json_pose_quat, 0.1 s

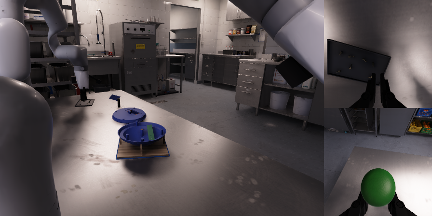R 423 -564 272, 13 -70 -71, -98 -18 0, 33. L 350 600 58, -3 0 -100, -9 -100 0, 9. Camera 101 -587 343, 54 79 -30, 83 -56 1
{"right": {"position": [0.423, -0.564, 0.272], "rotation": [0.245, 0.709, -0.592, 0.294], "gripper": 0.033}, "left": {"position": [0.350, 0.600, 0.058], "rotation": [0.000, -0.999, 0.046, 0.015], "gripper": 0.009}}

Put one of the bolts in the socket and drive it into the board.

{"right": {"position": [0.423, -0.564, 0.273], "rotation": [0.245, 0.709, -0.593, 0.293], "gripper": 0.001}, "left": {"position": [0.350, 0.600, 0.048], "rotation": [0.002, -0.999, 0.039, 0.013], "gripper": 0.010}}
